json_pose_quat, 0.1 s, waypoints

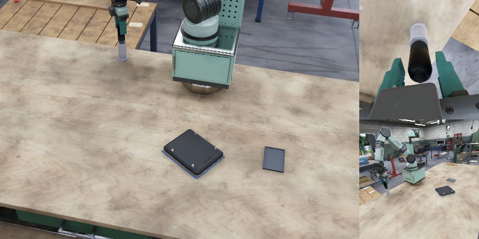R -82 -402 166, 0 0 -100, -80 -61 1, 48. Camera 1547 169 1249, -71 -12 -69, -20 98 3
{"arm": {"position": [-0.082, -0.402, 0.166], "rotation": [0.003, 0.896, -0.444, -0.001], "gripper": 0.048}}

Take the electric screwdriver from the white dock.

{"arm": {"position": [-0.082, -0.401, 0.132], "rotation": [0.002, 0.896, -0.444, 0.002]}}
